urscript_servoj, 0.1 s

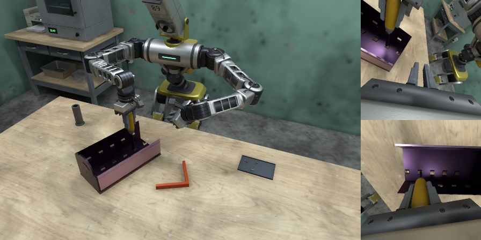R joints 93 14 -85 76 -88 96 -18, 495 -30 164, 0 0 -100, 98 -17 0, 31. L joints 77 48 -74 85 -43 88 -56, 418 127 188, -41 -73 -55, -90 23 37, 13. Torso joints 327. Base. Camera 1281 473 824, -77 -27 -58, -33 94 1
servoj([1.6305, 0.2420, -1.4887, 1.3181, -1.5351, 1.6735, -0.3153]) # right
rq_move(184) # right
servoj([1.3426, 0.8332, -1.2914, 1.4837, -0.7514, 1.5378, -0.9772]) # left
rq_move(226) # left
set_torso([0.327])
set_base([0.000, 0.000, 0.0000])

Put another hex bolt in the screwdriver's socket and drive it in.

servoj([1.6203, 0.2404, -1.4957, 1.3161, -1.5407, 1.6657, -0.3157]) # right
rq_move(255) # right
servoj([1.3432, 0.8309, -1.2917, 1.4794, -0.7511, 1.5398, -0.9776]) # left
set_base([0.000, 0.000, 0.0004])
